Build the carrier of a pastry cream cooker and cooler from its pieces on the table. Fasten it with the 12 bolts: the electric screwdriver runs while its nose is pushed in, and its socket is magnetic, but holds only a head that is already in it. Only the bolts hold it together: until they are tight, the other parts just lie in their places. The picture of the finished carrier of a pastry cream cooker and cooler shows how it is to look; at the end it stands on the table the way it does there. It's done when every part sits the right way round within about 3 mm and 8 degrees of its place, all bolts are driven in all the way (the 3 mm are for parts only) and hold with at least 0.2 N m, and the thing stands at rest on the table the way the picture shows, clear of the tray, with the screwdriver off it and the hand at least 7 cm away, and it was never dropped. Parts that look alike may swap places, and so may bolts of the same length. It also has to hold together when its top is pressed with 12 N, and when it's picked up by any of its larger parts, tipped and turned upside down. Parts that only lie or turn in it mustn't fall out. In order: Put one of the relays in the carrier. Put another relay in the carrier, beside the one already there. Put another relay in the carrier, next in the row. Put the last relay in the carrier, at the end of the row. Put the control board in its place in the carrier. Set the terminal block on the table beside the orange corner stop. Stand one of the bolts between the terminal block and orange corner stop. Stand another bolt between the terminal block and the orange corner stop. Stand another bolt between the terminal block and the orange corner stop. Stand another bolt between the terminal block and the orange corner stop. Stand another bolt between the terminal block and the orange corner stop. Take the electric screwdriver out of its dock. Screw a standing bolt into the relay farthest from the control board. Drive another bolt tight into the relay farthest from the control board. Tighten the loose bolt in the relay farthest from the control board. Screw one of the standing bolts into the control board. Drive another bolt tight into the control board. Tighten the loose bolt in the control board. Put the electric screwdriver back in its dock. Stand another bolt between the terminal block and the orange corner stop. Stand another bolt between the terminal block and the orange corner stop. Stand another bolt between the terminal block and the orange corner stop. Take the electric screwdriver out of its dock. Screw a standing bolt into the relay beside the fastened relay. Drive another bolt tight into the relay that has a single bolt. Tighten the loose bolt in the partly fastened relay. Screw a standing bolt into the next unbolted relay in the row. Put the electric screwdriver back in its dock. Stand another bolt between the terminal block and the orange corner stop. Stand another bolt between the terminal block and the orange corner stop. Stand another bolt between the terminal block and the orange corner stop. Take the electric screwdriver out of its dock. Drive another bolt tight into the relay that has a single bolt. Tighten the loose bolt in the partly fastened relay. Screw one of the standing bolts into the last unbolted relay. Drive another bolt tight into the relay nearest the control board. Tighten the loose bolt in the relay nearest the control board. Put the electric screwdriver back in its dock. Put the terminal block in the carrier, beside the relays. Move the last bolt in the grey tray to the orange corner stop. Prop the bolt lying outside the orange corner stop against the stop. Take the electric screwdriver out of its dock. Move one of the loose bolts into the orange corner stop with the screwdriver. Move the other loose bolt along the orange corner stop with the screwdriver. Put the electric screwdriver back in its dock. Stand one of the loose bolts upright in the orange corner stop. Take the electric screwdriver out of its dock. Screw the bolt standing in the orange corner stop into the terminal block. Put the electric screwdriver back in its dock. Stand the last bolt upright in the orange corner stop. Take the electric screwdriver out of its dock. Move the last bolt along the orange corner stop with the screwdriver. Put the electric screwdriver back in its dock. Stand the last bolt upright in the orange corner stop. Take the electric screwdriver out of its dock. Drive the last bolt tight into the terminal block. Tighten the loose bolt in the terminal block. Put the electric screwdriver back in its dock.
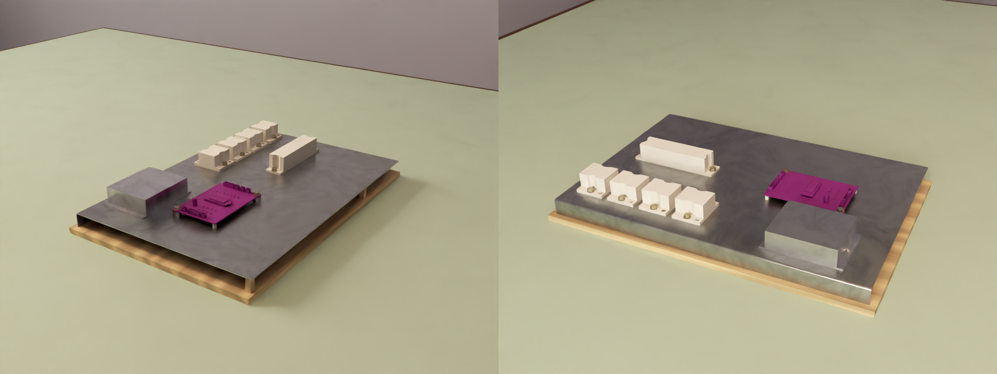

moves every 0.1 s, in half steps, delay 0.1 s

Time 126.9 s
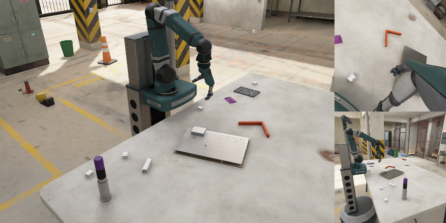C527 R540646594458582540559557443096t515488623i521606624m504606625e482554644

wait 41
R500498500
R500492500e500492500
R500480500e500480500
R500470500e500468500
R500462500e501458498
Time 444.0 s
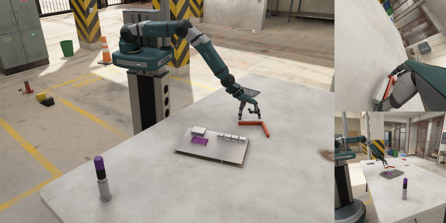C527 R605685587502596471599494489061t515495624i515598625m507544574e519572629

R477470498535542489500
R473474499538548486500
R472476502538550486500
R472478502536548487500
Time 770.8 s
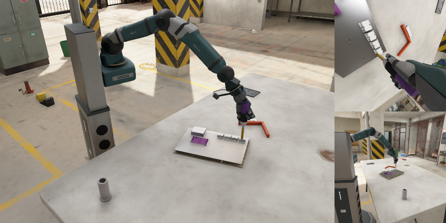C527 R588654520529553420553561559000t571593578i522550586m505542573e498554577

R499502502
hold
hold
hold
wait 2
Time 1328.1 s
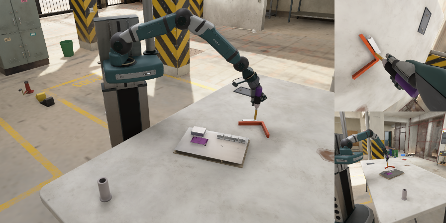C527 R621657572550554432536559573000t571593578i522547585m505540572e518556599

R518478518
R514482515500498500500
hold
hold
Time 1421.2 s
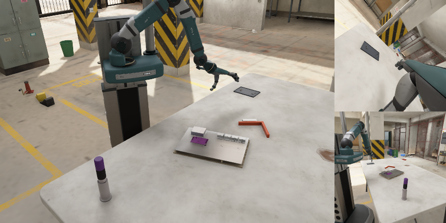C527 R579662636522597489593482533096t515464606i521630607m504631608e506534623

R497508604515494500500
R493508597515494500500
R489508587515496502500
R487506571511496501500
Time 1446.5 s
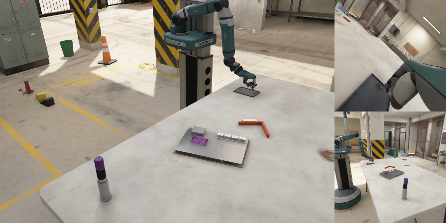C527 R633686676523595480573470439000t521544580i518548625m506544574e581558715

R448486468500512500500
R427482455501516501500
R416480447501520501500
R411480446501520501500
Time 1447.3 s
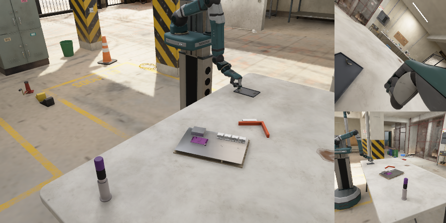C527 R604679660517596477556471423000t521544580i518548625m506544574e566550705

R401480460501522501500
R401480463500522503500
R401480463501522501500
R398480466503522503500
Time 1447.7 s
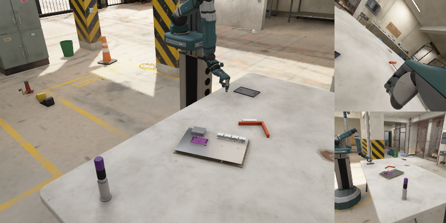C527 R580674650512596476542473413000t521544580i518548625m506544574e550543700

R397478468503522503500
R397480473501522501500
R397480476501524501500
R394480479501524501500
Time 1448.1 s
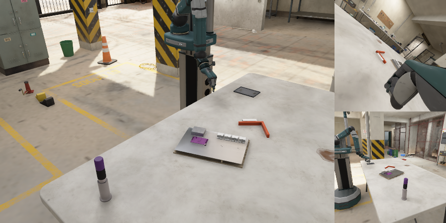C527 R558670644507597476526475407000t521544580i518548625m506544574e538539698

R396480483501522501500
R400480487501522501500
R413480491501520501500
R433486496501514501500
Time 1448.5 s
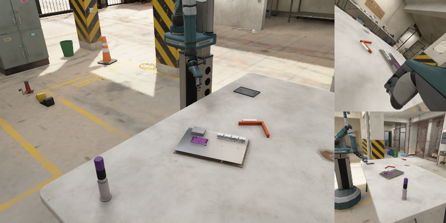C527 R537665641503597477510477403000t521544580i518548625m506544574e526534699

R455490496501510501500
R476496500
hold
hold
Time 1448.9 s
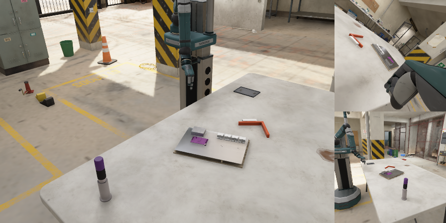C527 R530664640501597478505478403000t521544580i518548625m506544574e523533700

hold
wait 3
B498500502
R508500500500498500500 B491500511
R525500499500494500500 B479500526
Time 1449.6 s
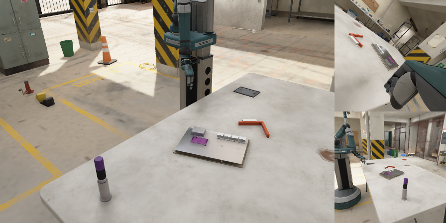C527 R530664641501597478505477403000t521544580i518548625m506544574e523533700

R547498503500490500500 B466499542
R559496505500488500500 B455498555
R559498507500488500500 B447497563
R548500509500490500500 B442496568
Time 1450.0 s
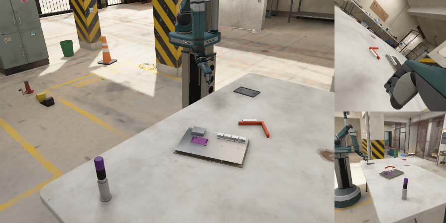C527 R564664651505598478522478405000t521544580i518548625m506544574e546533710

R533498510500492500500 B442496569
R517498507 B444497566
R498500501499500498500 B450497558
R483500494499504498500 B459498549
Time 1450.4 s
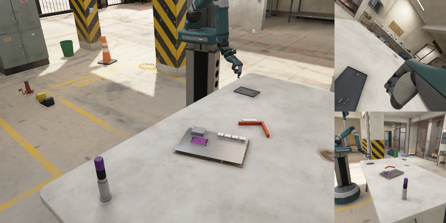C527 R617664685511598481548478415000t521544580i518548625m506544574e586533740

R469500486500506500500 B470499535
R455500478500510500500 B483499519
R445502473502512499500
R448502474502512499500
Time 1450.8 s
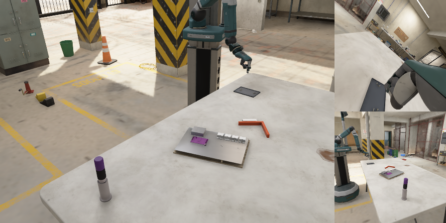C527 R626663698511597480551477417000t521544580i518548625m506544574e590533747

R462500481500508500500
R479498491498504501500
R490498498500502500500
hold
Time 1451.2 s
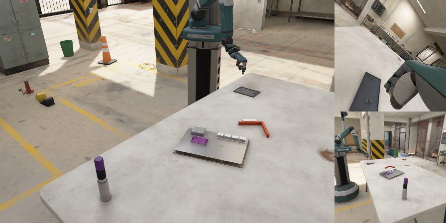C527 R619664695510597480546477414000t521544580i518548625m506544574e587533746

hold
hold
R499500498
hold
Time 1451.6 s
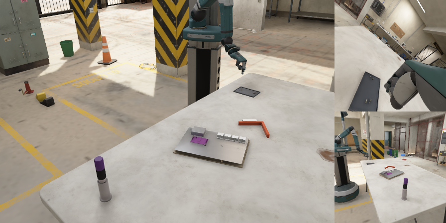C527 R619664694510598480546478414000t521544580i518548625m506544574e587533746

R501500502
hold
hold
hold
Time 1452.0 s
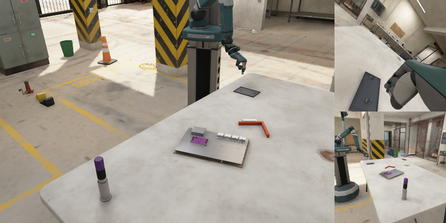C527 R619664694510598480546478414000t521544580i518548625m506544574e587533746

hold
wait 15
R496520500497500499500
R489550500494502496500
R487574501491504495500
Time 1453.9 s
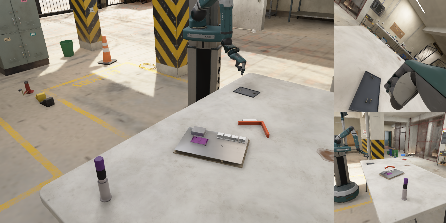C527 R618669694511597478545476414000t521544580i518548625m506544574e589538742

R485582500491504495500
R486572502492502497500
R490554502495502498500
R494532502
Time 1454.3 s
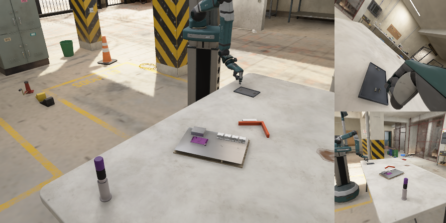C527 R615684694513595473542470415000t521544580i518548625m506544574e591554734

hold
hold
hold
hold
hold
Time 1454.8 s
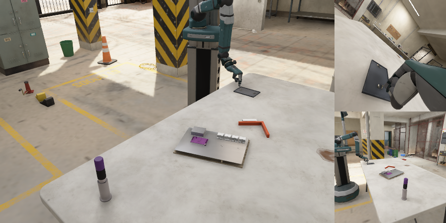C527 R615685694514595473542470415000t521544580i518548625m506544574e592556733

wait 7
R500506500
R500516500
R500522500
R500522500
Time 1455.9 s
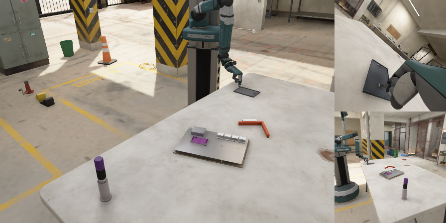C527 R615688694514595473542470415000t521544580i518548625m506544574e592558732

R500518500
R500514500
R501508497
R504502494
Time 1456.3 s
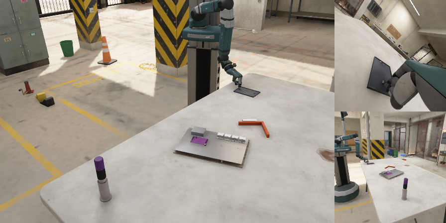C527 R615691694514595473542470415000t521544580i518548625m506544574e593562731

R504500494
R503500497
R503500497
R504500498498498501500
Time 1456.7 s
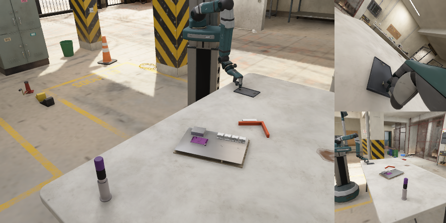C527 R616691693514595473542470415000t521544580i518548625m506544574e593562731

R503500501
R504500505
R504498505
R502500506500500500500
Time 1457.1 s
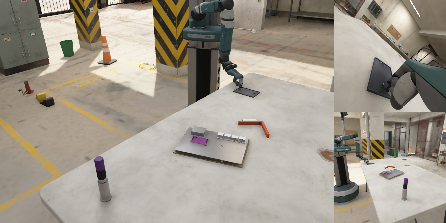C527 R617691693514595472543469415000t521544580i518548625m506544574e593562732

R502500506
R504500505500498500500
R506500504
R506500504
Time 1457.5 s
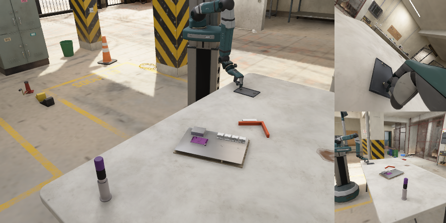C527 R618691694514595473544469416000t521544580i518548625m506544574e594562732

R506500504500498500500
R505500502
R505500502
R507500501
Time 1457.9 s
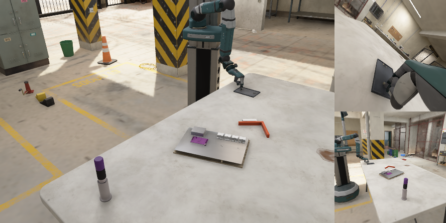C527 R619692695514595473545469416000t521544580i518548625m506544574e595562732

R507500501500498500500
R505500502
R504500500
R506500500
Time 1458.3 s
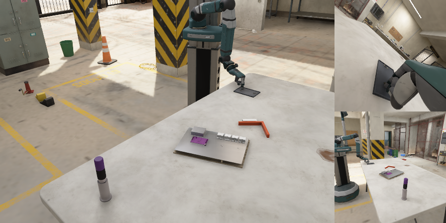C527 R620692695515595473546469417000t521544580i518548625m506544574e595562733

R508500499500498500500
R508498499
R504494500
R500486500
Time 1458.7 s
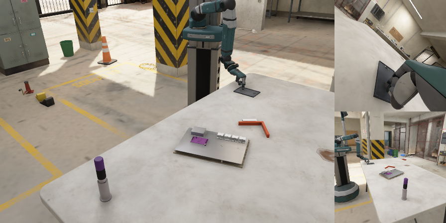C527 R622691695515595473547469417000t521544580i518548625m506544574e596562733

R498478501
R502470499
R504474498
R502486499
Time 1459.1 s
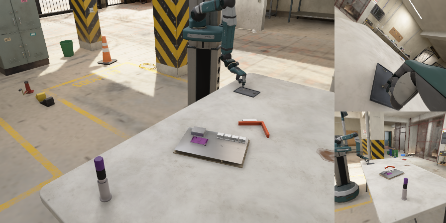C527 R622686695515595473547469417000t521544580i518548625m506544574e595556735

hold
hold
hold
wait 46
R498480501
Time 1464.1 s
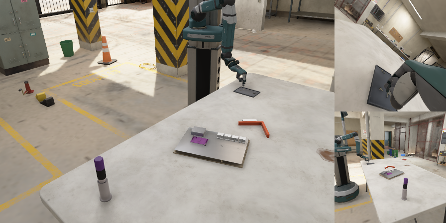C527 R622685695515595473547469417000t521544580i518548625m506544574e595556735

R497454499
R497446499
R498450501
R498468501
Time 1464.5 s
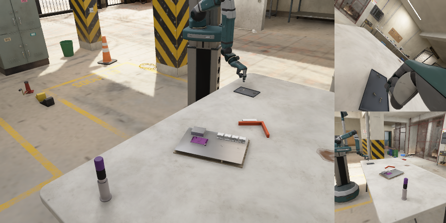C527 R622676695515595473547469417000t521544580i518548625m506544574e594549738

hold
hold
R500500500
hold
hold
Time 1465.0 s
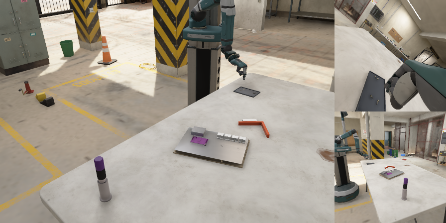C527 R622674695515595473546469417000t521544580i518548625m506544574e592545739

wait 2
Rt500501505i499506502
Rt499496522i498519504
Rt496476540i497539503
Rt495453539i498549499
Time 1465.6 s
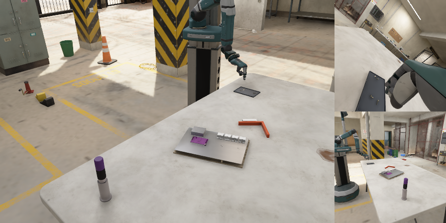C527 R622674695515595473546469417000t520541601i516564628m506544574e592545739

Rt496450523i500538497
Rt498464505
Ri500512497
Rt500493498i500506498
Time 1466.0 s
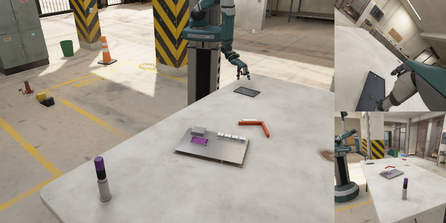C527 R622674695515595473546469417065t516493624i516601625m506544574e592545739

hold
hold
hold
Rt500512501i500492501
Rt500516500i500487501
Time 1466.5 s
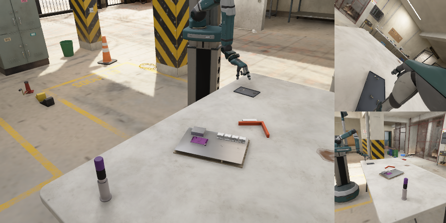C527 R622674695515595473546469417068t516490623i515602625m506544574e592545739

Rt500516497i500488501
Rt500512491i500494499
Rt500513484i500493490
Ri500490485
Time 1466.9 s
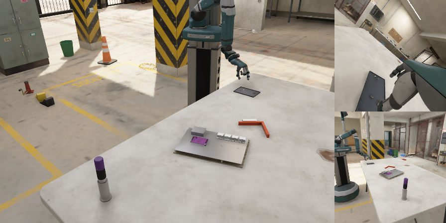C527 R622674695515595473546469417041t516510616i515588625m506544574e592545739

Rt501511490i501489483
Rt501511496i501491489
Rt501511498i501490495
Rt501511500i501490499
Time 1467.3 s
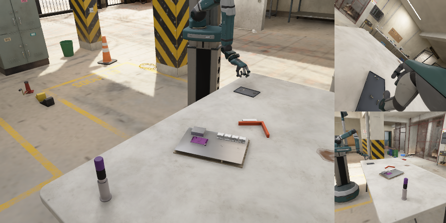C527 R622674695515595473546469417023t517522607i516576608m506544574e592545739

Rt500506500i501488500
Ri501488500
Rt500503500i500495500
Rt501504500i501495500
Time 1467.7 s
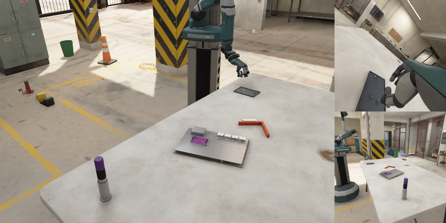C527 R622674695515595473546469417007t517530607i518561608m506544574e592545739

Rt500498499i500497499
Rt501503497i502490496m500500498
Rt501510494i503486492m500500497
Rt501515493i503485491m500500497
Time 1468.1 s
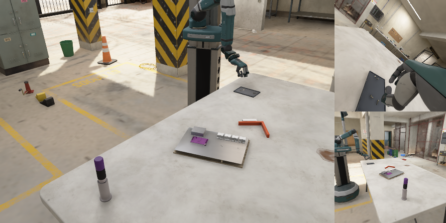C527 R622674695515595473546469417000t518534604i520553604m506544573e592545739

Rt501512494i501491495m500500497
Rt499497503i498509505m500500503
Rt499496504
hold
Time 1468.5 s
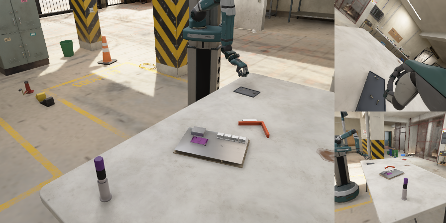C527 R622674695515595473546469417000t518537604i520555606m506544573e592545739

hold
Ri499501501
hold
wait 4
R511502511504498498500
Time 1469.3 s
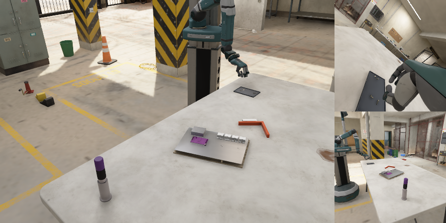C527 R622674695515595473546469417002t517535607i518559608m506544574e592545739

R529504529507496495500
R546506548510494494500
R558506563514494492500
R562504572516492491500
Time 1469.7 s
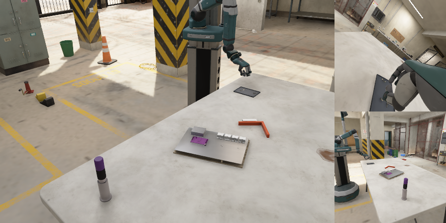C527 R631675704520596481548473417002t517535607i518559608m506544574e598544743

R562504576514490492500
R559502582514490492500
R557500585515488494500
R555500586513488495500
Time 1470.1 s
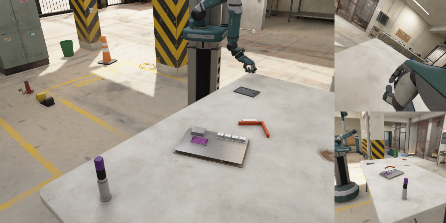C527 R643675722526596493553480418002t517535607i518559608m506544574e607543751

R552502585513488495500
R551502587514488497500
R548500591514488498500
R544500592514488498500
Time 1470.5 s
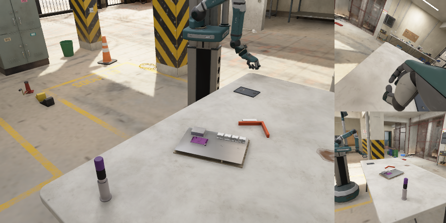C527 R653676738528596503559485421002t517535607i518559608m506544574e613542759

R542500593514488498500
R539504594514488498500
R535512596514488498500
R526520591515490500500
